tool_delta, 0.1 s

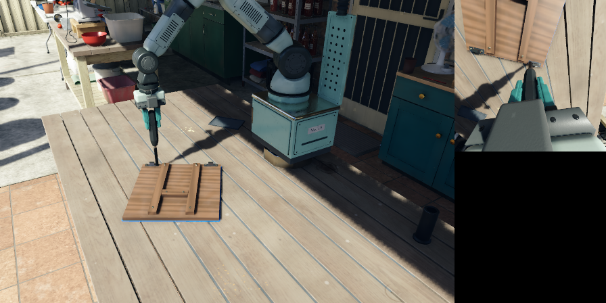R -260 545 1153, 0 100 0, -91 0 -41, 29. Camera 729, 0 49 87, 100 0 0

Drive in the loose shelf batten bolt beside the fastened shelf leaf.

R500499498499500500471
